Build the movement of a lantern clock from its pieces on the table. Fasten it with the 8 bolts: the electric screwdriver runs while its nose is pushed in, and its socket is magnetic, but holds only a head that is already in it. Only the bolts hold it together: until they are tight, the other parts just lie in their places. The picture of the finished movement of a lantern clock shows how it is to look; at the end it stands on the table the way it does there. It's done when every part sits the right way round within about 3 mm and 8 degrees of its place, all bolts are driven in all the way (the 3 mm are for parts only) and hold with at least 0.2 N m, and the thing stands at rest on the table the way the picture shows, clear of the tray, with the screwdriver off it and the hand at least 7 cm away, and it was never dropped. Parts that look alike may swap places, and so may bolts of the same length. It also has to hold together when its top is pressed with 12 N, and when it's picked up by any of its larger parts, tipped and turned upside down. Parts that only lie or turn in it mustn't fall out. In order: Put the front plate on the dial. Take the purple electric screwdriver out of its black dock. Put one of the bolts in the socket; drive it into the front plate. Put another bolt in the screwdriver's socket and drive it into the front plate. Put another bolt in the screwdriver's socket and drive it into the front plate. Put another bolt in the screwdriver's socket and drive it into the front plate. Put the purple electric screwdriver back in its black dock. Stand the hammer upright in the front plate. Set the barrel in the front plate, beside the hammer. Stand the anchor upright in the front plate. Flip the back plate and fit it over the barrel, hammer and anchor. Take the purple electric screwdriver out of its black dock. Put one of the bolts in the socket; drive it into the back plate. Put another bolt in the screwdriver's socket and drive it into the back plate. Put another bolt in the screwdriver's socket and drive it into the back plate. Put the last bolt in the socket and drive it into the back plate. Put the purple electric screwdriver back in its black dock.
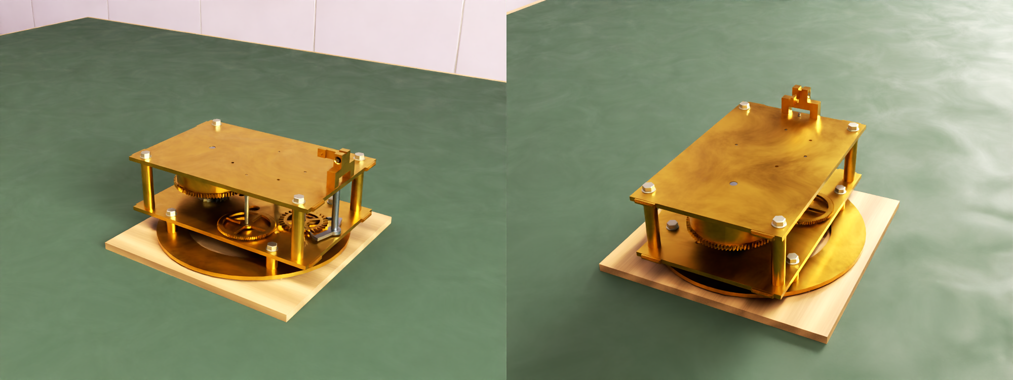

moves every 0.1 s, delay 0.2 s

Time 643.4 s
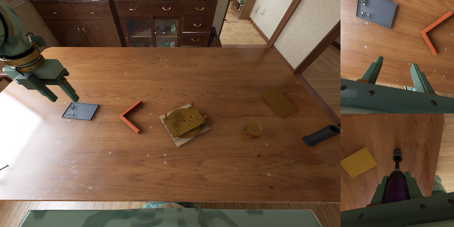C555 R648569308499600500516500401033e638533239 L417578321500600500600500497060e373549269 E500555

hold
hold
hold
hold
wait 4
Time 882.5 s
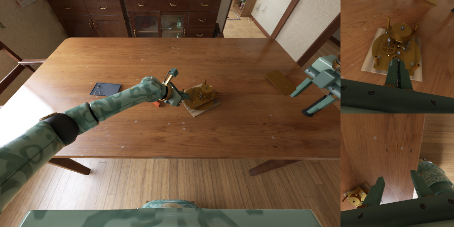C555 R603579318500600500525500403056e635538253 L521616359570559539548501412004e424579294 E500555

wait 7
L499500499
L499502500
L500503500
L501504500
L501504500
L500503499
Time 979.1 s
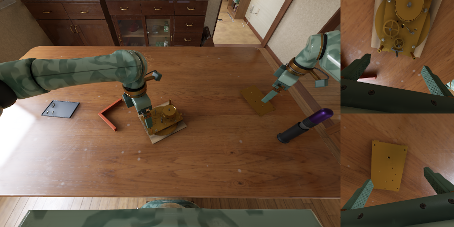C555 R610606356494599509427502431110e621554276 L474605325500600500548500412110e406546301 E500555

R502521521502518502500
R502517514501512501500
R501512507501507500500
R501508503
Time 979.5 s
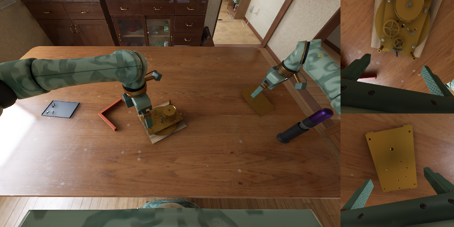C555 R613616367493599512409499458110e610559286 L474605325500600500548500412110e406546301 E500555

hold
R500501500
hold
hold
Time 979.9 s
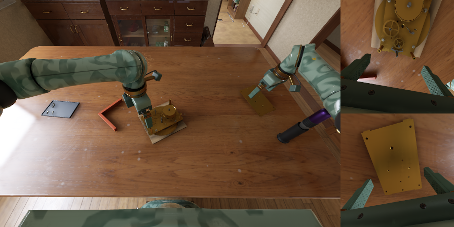C555 R613619368494599513408499460110e608560287 L474605325500600500548500412110e406546301 E500555

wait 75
R500500499
R499502499
R499507500
R498512501
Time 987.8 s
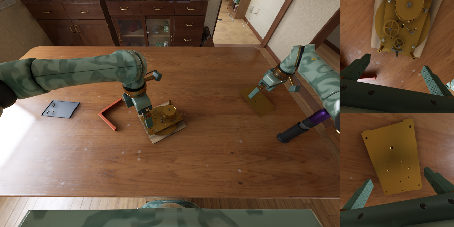C555 R613619368494599513408500460110e608560287 L474605325500600500548500412110e406546301 E500555

R498515501
R498515501501500500500
R499513501
R499510501
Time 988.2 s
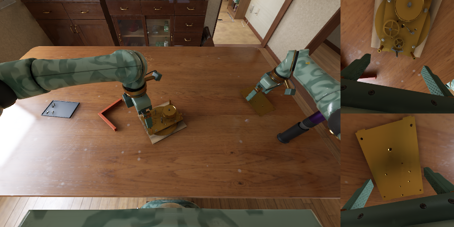C555 R612625368494599514408500460110e606563288 L474605325500600500548500412110e406546301 E500555

R500506501500499500500
R500504500
hold
hold
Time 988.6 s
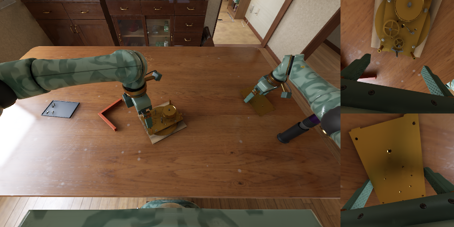C555 R612629369493599514409499459110e604564289 L474605325500600500548500412110e406546301 E500555

R500499500500500500460
R500499500500500500460
R499499500500500500460
R499499500500500500490
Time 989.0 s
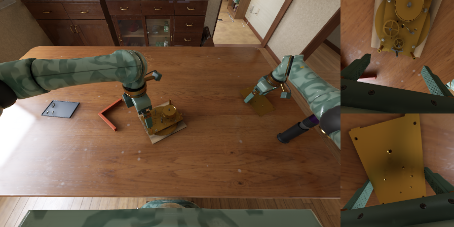C555 R612629369493599514409499459107e604564289 L474605325500600500548500412110e406546301 E500555

R500499500500500500490
R500499500500500500490
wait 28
R499497500 L501498500502501497500
R498495499500501501500 L503495500504503493500
R493490498499502503500 L506491500507506487500
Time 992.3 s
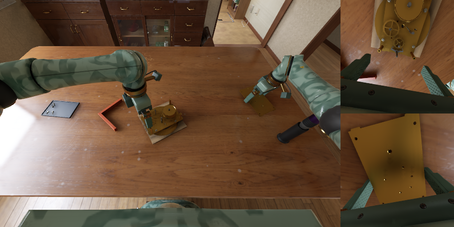C555 R612629369493599514409499459107e604564289 L474605325500600500548500412110e406546301 E500555

R486485495497503505500 L509487500510508481500
R474481491495505509500 L511484501513510477500
R465481487493508512500 L512482501515511475500
R461482487491509515500 L513480501517510475500
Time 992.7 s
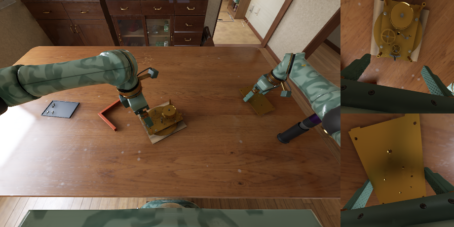C555 R607625368488599511407493463107e605563288 L477601325523597510540501408110e395552293 E500555

R459482487490509516500 L513480501518510475500
R457480487489509516500 L513478501520510474500
R455480486488509516500 L513476500522509474500
R453479486487509516500 L512475500522507474500
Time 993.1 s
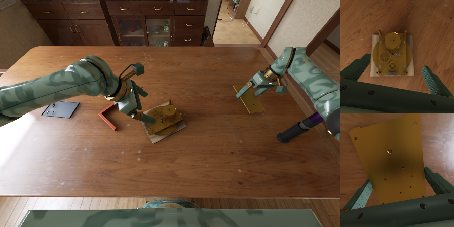C555 R594619363471596503407473475107e606563288 L482594326553581524528510405110e387559284 E500555

R451480485486509515500 L511476500522506475500
R452480485486509515500 L510476500522505476500
R454480485485508515500 L509476499522505477500
R455481485484508515500 L508478498521503479500
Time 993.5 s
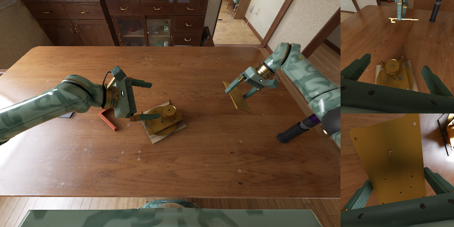C555 R575612358450586492414450495107e604564288 L487584326580547537525530408110e380567271 E500555

R454481485484507515500 L507481498518502481500
R453480484483506514500 L506487498513501486500
R454478484483506513500e484517500 L501492501508499492500e496479512
R454478483482506513500
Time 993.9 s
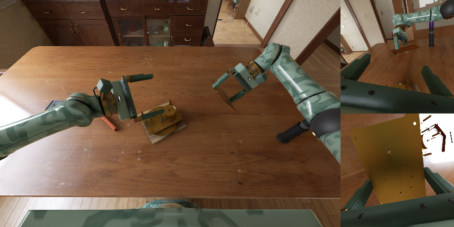C555 R555605352432571481427434518107e601568289 L491575325591510540531547418110e379570266 E500555

R455479483482505513500 L499498500501500499500
R456478485482503513500
R457477487482502513500
R459477487482502512500
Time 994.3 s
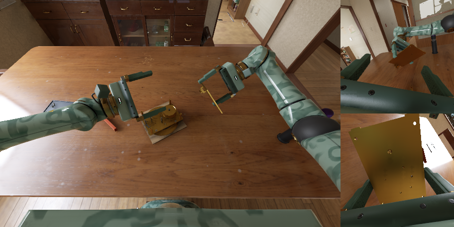C555 R536598345419551472442430541107e593576288 L491573326591500541535551421110e378564269 E500555

R460478487482502511500
R459479486482501511500e469517497
R458478486481500511500
R461480486482499510500
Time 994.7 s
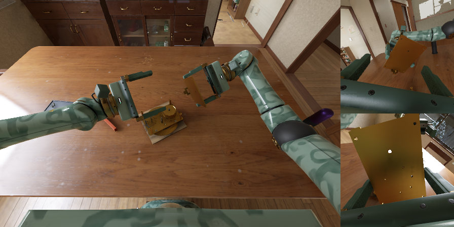C555 R516588339410524464457436563107e580584288 L491573326591500541535551421110e378563270 E500555

R467483487485499508500
R478488491490499506500
R488492495494499504500
R495496498497500502500
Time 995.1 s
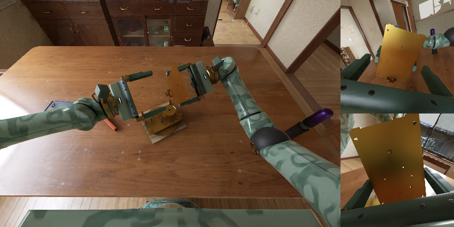C555 R502582334409505459463447576107e571588287 L491573326591500541535551421110e378563270 E500555

hold
hold
hold
hold
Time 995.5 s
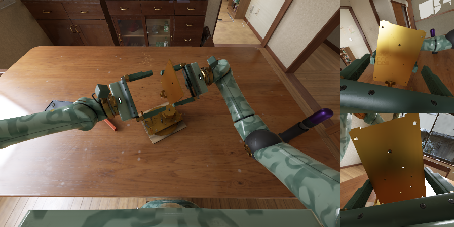C555 R499580333409500459465450579107e568589286 L491573326591500541535551421110e378563270 E500555

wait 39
L501500499
L503500500
L507499501e507517498
L511498502e513530495
L512499505e517536493
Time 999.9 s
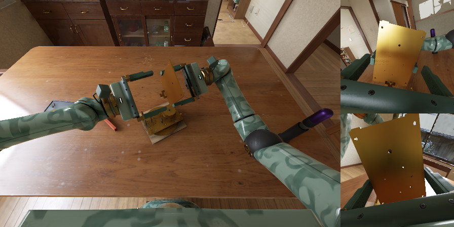C555 R499580333409500459465450579107e568589286 L492573326591500541535551421110e378564270 E500555

L512500509500498500500e520533496
L514499508
R500498499 L513499507
L510499505
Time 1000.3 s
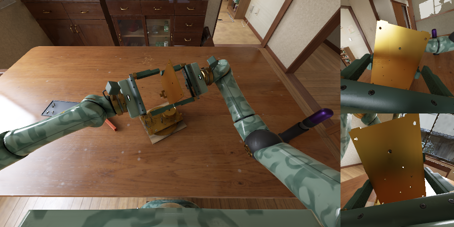C555 R499580333409500459465450579107e568589286 L498573329591500541536551422110e387579269 E500555

L507499503
L506499502
L504499500
L503499500
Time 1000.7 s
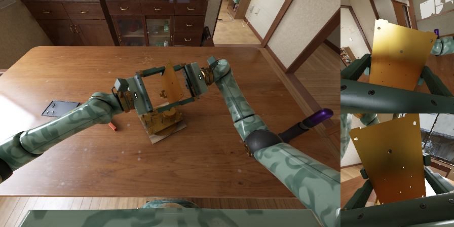C555 R498580333409500459465450579107e568589286 L501573331591500541536551422110e390581270 E500555

hold
hold
L500500499500500500460
L500500499500500500460
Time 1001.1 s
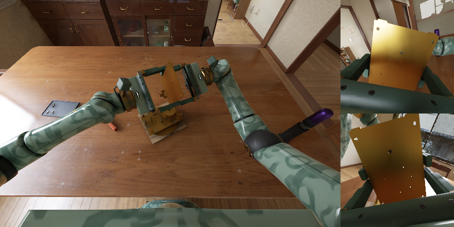C555 R498580333409500459465450579107e568589286 L503573331591500542536551422110e392583270 E500555

L499499499500500500490
L499499499500500500490
L500499499500500500490
R501499499
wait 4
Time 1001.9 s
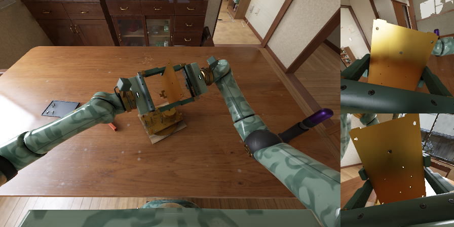C555 R498580333409500459465450579107e568590286 L503573331591500541536551421107e392583270 E500555

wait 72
R500499499500500501514
hold
R501500499
R502500500
R505500502
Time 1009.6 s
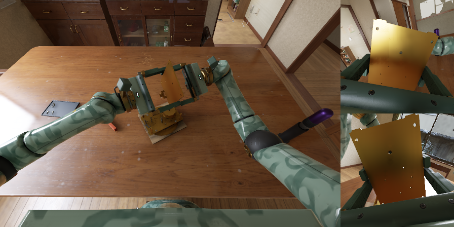C555 R498580333409499459465449579110e567590286 L502573331591500541536550421107e392583270 E500555

R509500504
R515500506500500499500
R521499507500500498500
R527499507500500495500
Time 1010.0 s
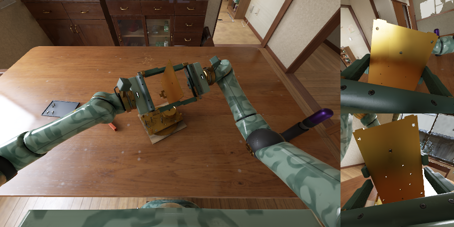C555 R501580334409499459465450579110e569589287 L502573331591500541536550421107e392583270 E500555

R532501504501500490500e522491503
R537501498501501482500
R542502491500502475500
R546502487501503471500 L500498499
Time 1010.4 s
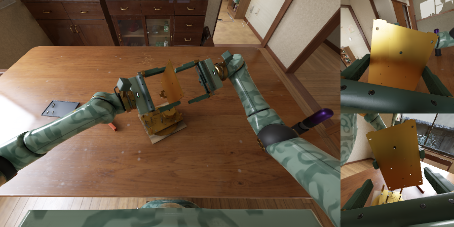C555 R514581337409509459460454579110e576585288 L502573331591500541536550421107e392583270 E500555

R548502485501504469500
R548501486501505469500e542478492
R547501488502506470500
R547501489503507470500
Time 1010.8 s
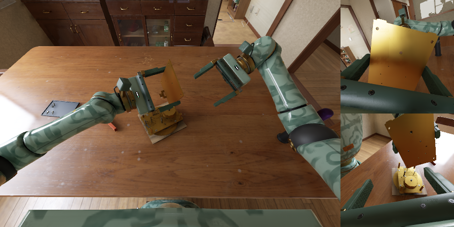C555 R533581331419546465449473582110e594579285 L502573331591500541536551421107e392583270 E500555

R550500488504508470500
R551499487504509470500
R550498487505510471500
R549497488506511472500
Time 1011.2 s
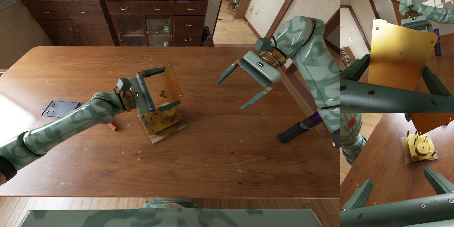C555 R554581326443578476451491587110e610569281 L502573331591500541536550421107e392583270 E500555

R550497489507511472500e529465479
R548497490508511474500
R542497491508510477500e520469479
R532497492506508483500
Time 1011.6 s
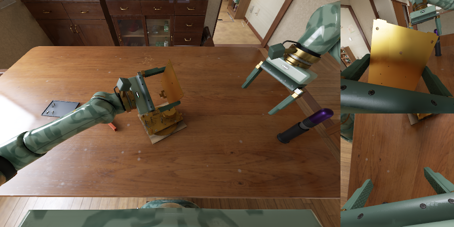C555 R575580321477597491465501594110e623555273 L502573331591500541536551421107e392583270 E500555

R522497494504505488500
R512499497502502493500
hold
R500499499
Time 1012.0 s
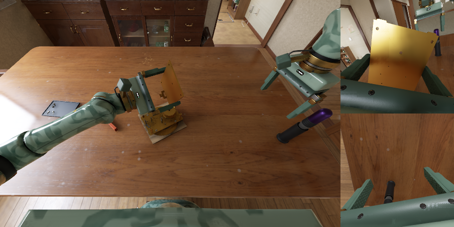C555 R587579319499600500475500597110e630546265 L502574331591500541536550421107e392582271 E500555

hold
hold
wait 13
L500500498499500501500
L501503496496500504500
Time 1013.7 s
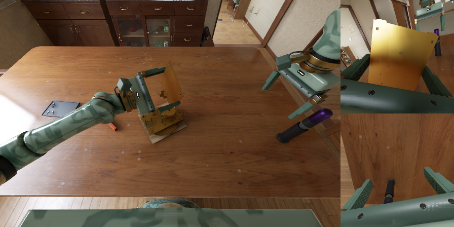C555 R587579319500600500475500597110e630546265 L502573331591500541536551421107e392582271 E500555

L502509492491499508500
L503514489487499513500
L503519487483498517500
L502522485480497520500
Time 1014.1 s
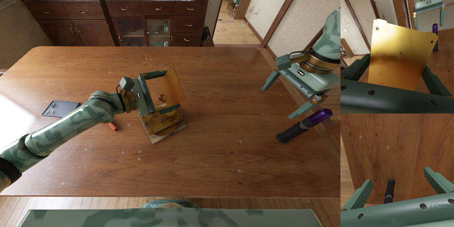C555 R587579319500600500475500597110e630546265 L503578329590517541530544416107e394586269 E500555

L501524483479496521500
L500523483479495522500
L500524482479494523500
L500525481479493524500
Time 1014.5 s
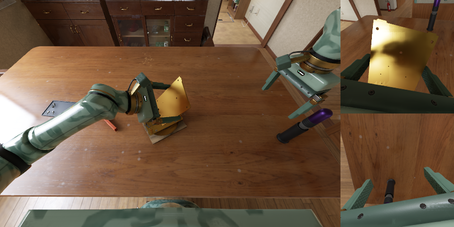C555 R587579319500600500475500597110e630546265 L503588322576555535525525407107e399582278 E500555

L499524480479491525500
L498522480481491526500
L497521480482491525500
L497520480483490525500
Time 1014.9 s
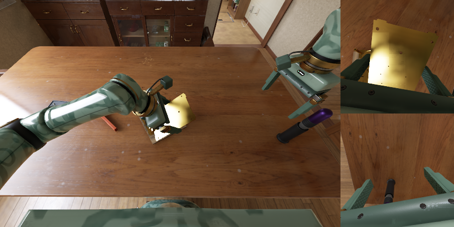C555 R587579319500600500475500597110e630546265 L503599315547586522532507405107e410573292 E500555

L497518481485490524500
L498515483487491523500
L498511487490493518500
L498506491493495512500
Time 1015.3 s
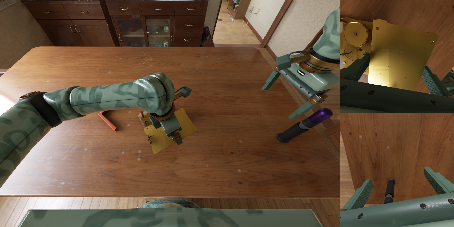C555 R587579319500600500475500597110e630546265 L502607307512599506544500410107e424562303 E500555

L498503495496497506500
hold
hold
hold
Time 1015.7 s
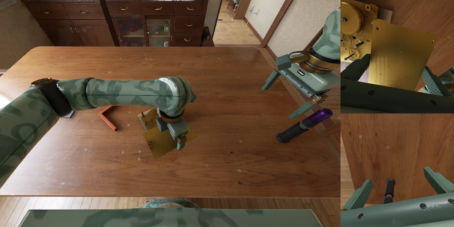C555 R587579319500600500475500597110e630546265 L502609305500600500549500413107e429559305 E500555

L500498499500500501500
hold
hold
hold
hold
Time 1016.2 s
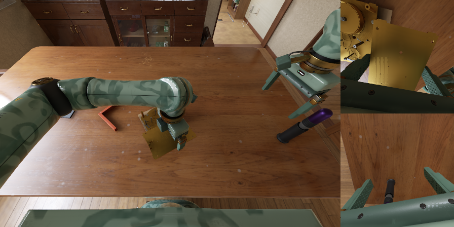C555 R587579319500600500475500597110e630546265 L502609305500600500548500413107e430558305 E500555

hold
L500498499
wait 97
L499499503
L497500508
L493502517e493507498
L490504525
L487505530
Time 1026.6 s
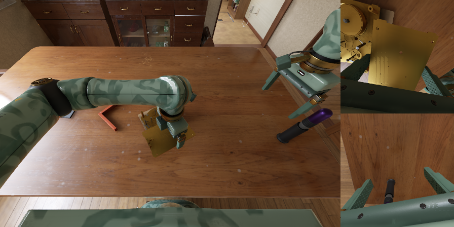C555 R587579319500600500475500597110e630546265 L501610307500600500548500412107e429559305 E500555

L486505532
L487505531
L488504528
L491501521
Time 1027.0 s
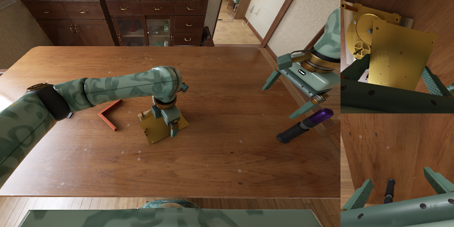C555 R587578318500600500475500597110e630546265 L496612320500600500548500412107e426561304 E500555

L494500513
L498499505500500499500
hold
L500497499500500500500
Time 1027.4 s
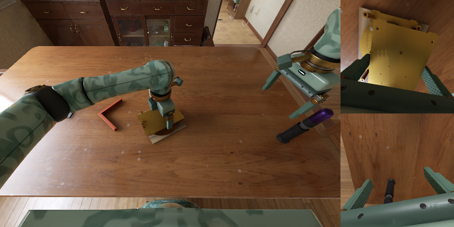C555 R587579318500600500475500597110e630546265 L492614328500600500548500412107e425562303 E500555

hold
hold
hold
hold
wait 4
